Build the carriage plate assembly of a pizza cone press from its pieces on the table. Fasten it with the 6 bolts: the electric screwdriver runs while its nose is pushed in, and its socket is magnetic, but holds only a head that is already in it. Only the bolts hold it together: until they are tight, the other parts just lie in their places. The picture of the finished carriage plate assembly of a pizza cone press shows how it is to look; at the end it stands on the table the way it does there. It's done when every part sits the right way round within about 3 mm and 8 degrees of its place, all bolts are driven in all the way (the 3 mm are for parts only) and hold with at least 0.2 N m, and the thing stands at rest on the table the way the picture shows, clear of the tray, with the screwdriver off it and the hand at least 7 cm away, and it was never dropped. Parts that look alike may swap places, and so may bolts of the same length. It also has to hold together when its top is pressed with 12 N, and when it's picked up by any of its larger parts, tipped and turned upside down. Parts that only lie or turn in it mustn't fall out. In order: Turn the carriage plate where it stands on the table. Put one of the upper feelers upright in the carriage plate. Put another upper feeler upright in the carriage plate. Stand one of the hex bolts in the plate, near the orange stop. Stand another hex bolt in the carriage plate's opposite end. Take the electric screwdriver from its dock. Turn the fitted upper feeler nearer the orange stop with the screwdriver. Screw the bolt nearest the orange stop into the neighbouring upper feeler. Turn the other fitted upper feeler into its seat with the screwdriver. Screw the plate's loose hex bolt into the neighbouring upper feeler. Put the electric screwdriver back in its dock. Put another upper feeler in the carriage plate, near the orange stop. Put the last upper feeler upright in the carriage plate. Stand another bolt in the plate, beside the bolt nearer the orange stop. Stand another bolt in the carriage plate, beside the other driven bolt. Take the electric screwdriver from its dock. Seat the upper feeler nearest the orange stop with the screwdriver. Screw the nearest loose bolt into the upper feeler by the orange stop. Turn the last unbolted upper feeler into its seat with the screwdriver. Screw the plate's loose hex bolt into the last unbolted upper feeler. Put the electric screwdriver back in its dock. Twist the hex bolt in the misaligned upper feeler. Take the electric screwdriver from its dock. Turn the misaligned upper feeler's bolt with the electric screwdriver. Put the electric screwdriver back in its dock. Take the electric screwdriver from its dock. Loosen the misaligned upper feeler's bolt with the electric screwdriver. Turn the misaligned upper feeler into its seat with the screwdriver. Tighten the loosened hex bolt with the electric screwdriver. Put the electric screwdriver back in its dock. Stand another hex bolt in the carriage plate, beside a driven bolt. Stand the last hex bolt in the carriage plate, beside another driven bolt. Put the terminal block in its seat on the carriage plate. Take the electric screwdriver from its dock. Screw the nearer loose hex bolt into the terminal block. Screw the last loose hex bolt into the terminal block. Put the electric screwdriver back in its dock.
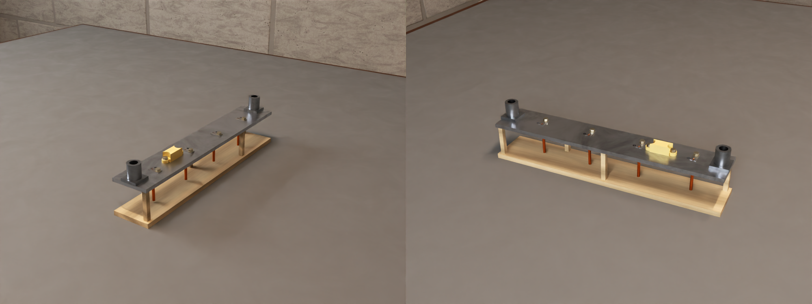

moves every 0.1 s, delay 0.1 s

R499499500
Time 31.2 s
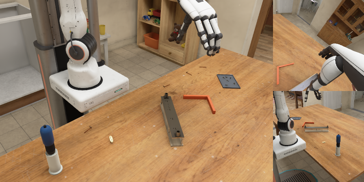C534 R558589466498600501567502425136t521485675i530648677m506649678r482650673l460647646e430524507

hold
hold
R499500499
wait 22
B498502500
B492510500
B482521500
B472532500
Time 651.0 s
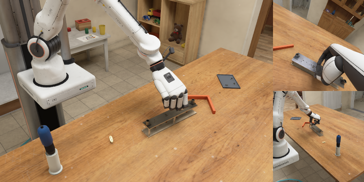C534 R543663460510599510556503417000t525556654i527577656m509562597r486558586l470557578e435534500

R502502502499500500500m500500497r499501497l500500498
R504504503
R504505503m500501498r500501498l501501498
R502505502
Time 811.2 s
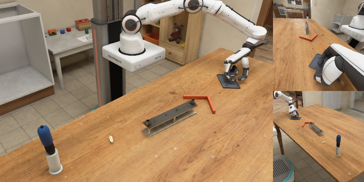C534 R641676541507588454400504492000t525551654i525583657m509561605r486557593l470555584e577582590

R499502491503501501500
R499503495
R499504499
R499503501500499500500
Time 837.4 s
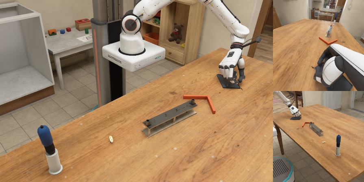C534 R640675533534587464420506440000t524551655i526582657m509562605r486557593l470555585e563557592

R499503501
hold
hold
hold
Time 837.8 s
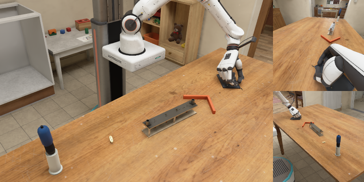C534 R640677533540585466423510437000t524551655i526583657m509562605r486557594l470555585e561555592

hold
R499499500500500499500
hold
hold
hold
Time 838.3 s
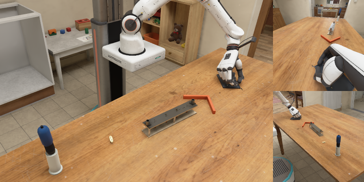C534 R640677533540585466423511437000t524551655i526583657m509562605r486557594l470555585e561555592

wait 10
R500499499500501501500
R502500497499501502500
R505501494496502504500
R510502491494505507500
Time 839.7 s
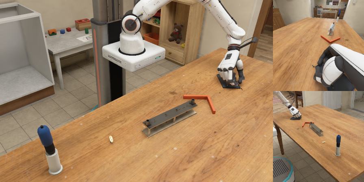C534 R640677532537586464422508438000t524551655i526583657m509562605r486557594l470555585e562556592

R511503491494505508500
R506505494496503504500i500499500
R501505496
R499505498
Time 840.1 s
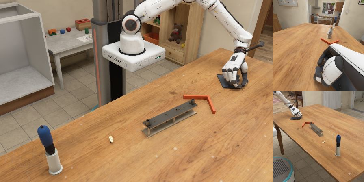C534 R644679529527586457418497442000t524551655i526582657m509562605r486557594l470555585e570567591

R499504499
R499503500
hold
hold
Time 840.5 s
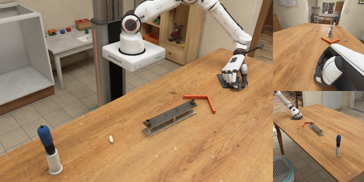C534 R644681528528585456418497442000t524551655i526582657m509562605r486557594l470555585e571569591

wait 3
R499500500
hold
R500500500
R500501500
hold
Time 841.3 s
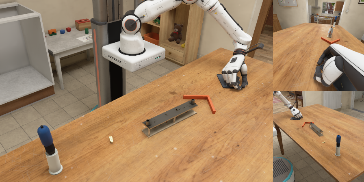C534 R644681528528585456418497442000t525552654i526582657m509561605r486557594l470555585e571569591

hold
hold
hold
hold
hold
R498500500t499498502
R498499499
R498500499
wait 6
R498500499
R499499499500499501500
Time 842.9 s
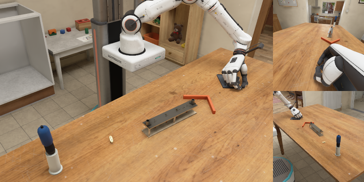C534 R644681528528585456418498442000t524551655i526582657m509562605r486557594l470555585e571569591

Rt499499500
R499500499499500500500
hold
hold
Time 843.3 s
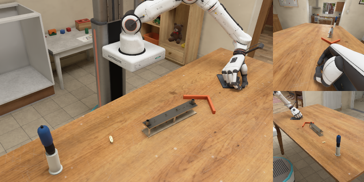C534 R644681528528586456419497442000t524551655i526582657m509561605r486557594l470555585e571569591

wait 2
Rt501500501
Rt500504500i500495500
Rt500505500
Rt500505500i501495500
Rt500504500i501495500
Rt500503500
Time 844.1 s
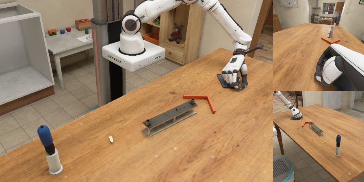C534 R644681528528585456419497442000t524555655i526578657m509561605r486557594l470555585e571569591

Rt500500499i500499499
Rt500501498i500498497m500501498r500500497l500500497
Ri500498498m500500496r500500496l501500496
Rt500503499i500497499m500500495r500500496
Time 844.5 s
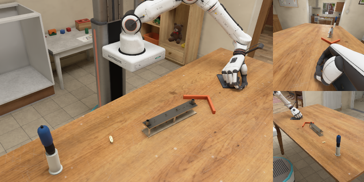C534 R644681528528585456419497442000t525555654i527576657m509562605r486557593l470555584e571569591

Rm500500495r500500496l501501497
Rr500501497
Rm500500497r500501497l500501498
R499498501
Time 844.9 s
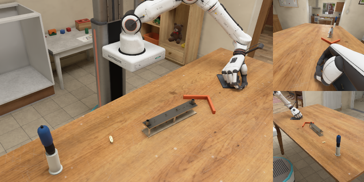C534 R644681528528585456419497442000t524555655i526576657m509562599r486557588l470556580e571569591

R499497501
R499494500l500500499
R499492499
R499492500r499501499
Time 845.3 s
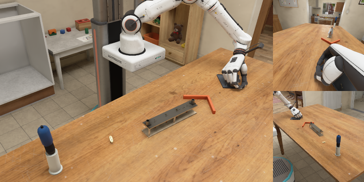C534 R644680528528585456419496442000t524555655i526576657m509562597r486558587l470557579e570568591

R499493500
hold
R499498500
hold
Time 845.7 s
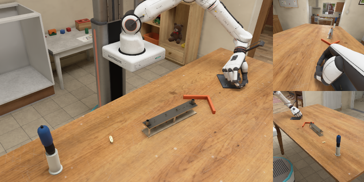C534 R644677528528585456419497442000t524556655i526575657m509562597r485558586l470557578e570567591

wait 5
R499496500
R498492499
R494485496500498501500
R488480492500495502500
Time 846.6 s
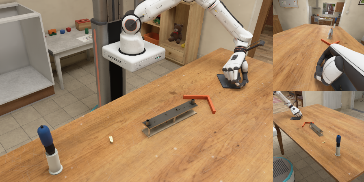C534 R644676528528585456419496442000t524556655i526575657m509562597r485558586l470557578e569566591

R483477490500491504500
R481478489500486506500
R479478487500484506500
R476478485500484506500
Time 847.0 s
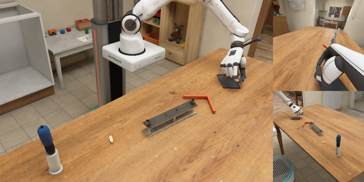C534 R638667524529587460429492430000t524556655i526575657m509562597r485558586l470557578e561555590

R474480483500484506500
R472483482500484506500
R470486480501484506500
R469489478501484507500
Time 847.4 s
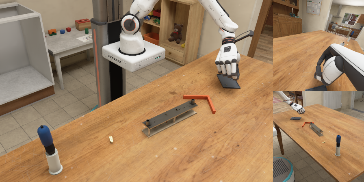C534 R627659516530590469450487414000t524556655i526575657m509562597r485559586l470557578e546542588

R466492477501484507500
R463493477501485507500
R462495475500485507500
R462498473500485508500
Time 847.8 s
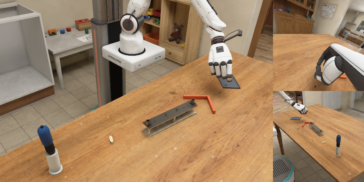C534 R613655506527594478475485404000t524556655i526575657m509562597r485559586l470557578e531533585

R460498473501485508500
R458496472501485507500
R457496472501485507500
R457497472501486507500
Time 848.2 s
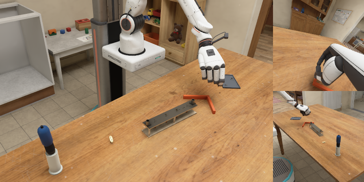C534 R596655494520597486501485401000t524556655i526575657m509562597r485559586l470557578e518529583

R457498472502489505500
R458498472503492502500
R466498477503495500500
R475498483502498499500
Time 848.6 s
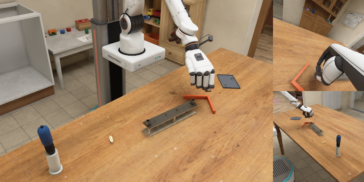C534 R580655483515599492519489402000t524556655i526575657m509562597r485559586l470557578e510527581

R480498487502500499500
R481500487502500498500
R485499489
R491499494
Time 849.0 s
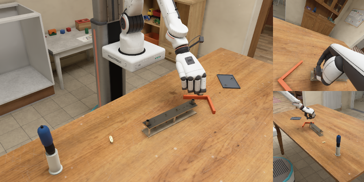C534 R568655475517598497523493403000t524556655i526575657m509562597r485559586l470557578e507527578

R497498499500500500500
hold
hold
hold
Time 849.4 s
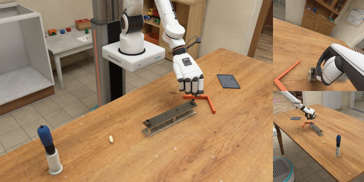C534 R566655474518598498523494403000t524556655i526575657m509562597r485559586l470557578e506527578

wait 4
R499500500
R497500499
R491500496501500499500
R483500491501500498500
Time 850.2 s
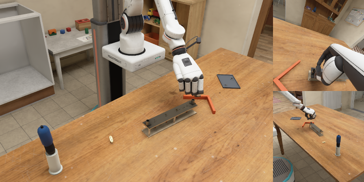C534 R565655473517598498523494403000t524556655i526575657m509562597r485559586l470557578e506527577

R473502484502498496500
R464504478502496495500
R460505475501494497500
R461505475501491499500
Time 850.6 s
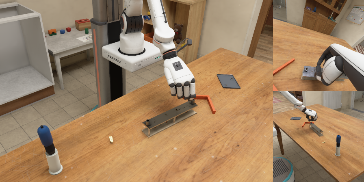C534 R557656468521598501525495403000t524556655i526575657m509562597r485559586l470557578e503529572

R464504477500488502500
R467503480500486505500
R470502481500486506500
R475504483501487506500
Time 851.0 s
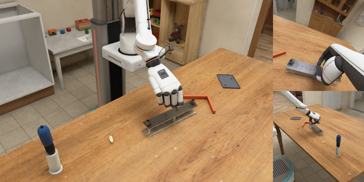C534 R539658457519598506543497410000t524556655i526575657m509562597r485559586l470557578e498533562

R482507487501491506500t501503498
R489509492500495504500
R496508498i500499500
R499505500
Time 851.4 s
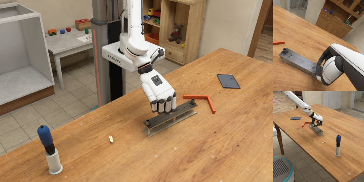C534 R531662451511599510556502417000t524556654i526575657m509562597r485559586l470557578e496537554

R500502501
hold
hold
R500499501500499500500
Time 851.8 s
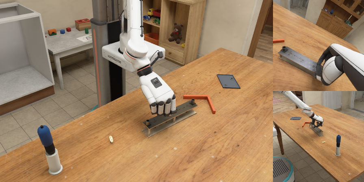C534 R530664450510599509556502417000t525556654i526576657m509562597r485559586l470557578e496538553

hold
Ri500498499
hold
hold
hold
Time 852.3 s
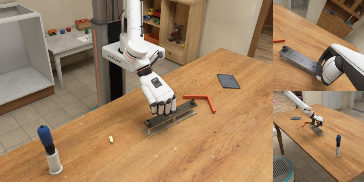C534 R530664450510599509557502418000t525556654i526576657m509562597r485559586l470557578e496538553

hold
hold
Rt500502499
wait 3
Rt500503499i500497498
R501500501i501497498m500501499r500501499l500501499
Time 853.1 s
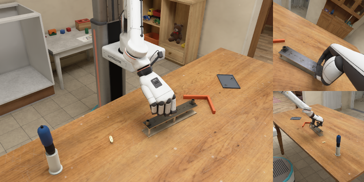C534 R530664450510599509557502418000t524556654i526576657m509562597r485559586l470557578e496538553

R502502502m500501498r500501498l500501498
R503503504m500501497r500501497
R505503504
R504503503m500500498l501500499
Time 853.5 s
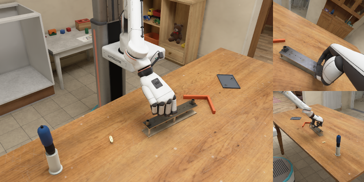C534 R531665451510599510557502418000t524556654i527575657m509563595r486559584l469558576e496538553

R502503502
R501502502
R500502501
hold
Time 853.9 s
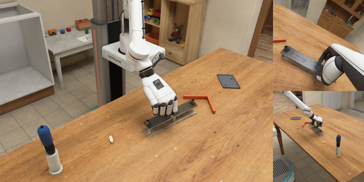C534 R532666452510599509557502418000t524556654i527575657m509563593r486559583l470558575e497538552

Rt501503499
hold
hold
hold
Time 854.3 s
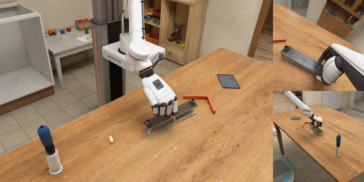C534 R532666452510599509557502418000t524556654i527575657m509563593r486559583l470558575e497538552

R500500502
R501500502500500501500
R501500502
R500500502
